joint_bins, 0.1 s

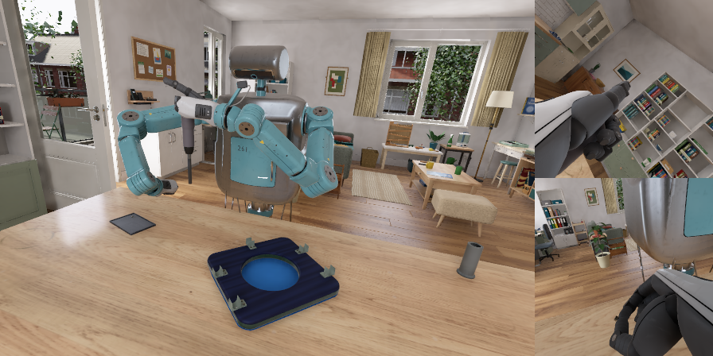R joints 88 42 -115 92 118 -105 -81, 294 -319 91, -44 -61 -65, -82 57 3, 0, tips 18 39 106, 19 51 108, 7 43 67. L joints 65 12 -39 99 94 -43 62, 469 -107 464, -50 -86 8, -86 50 -4, 0, tips 64 -95 80, 22 -33 63, 5 -30 62. Torso joints 271. Base. Camera 1108 356 497, -91 -27 -30, -31 95 7

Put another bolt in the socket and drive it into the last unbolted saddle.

126 127 130 125 137 129 138 1 128 128 128 128 128 128 128 128 128 130 127 128 127 127 128 130 0 128 128 128 128 128 128 128 128 128 128 128 128 128
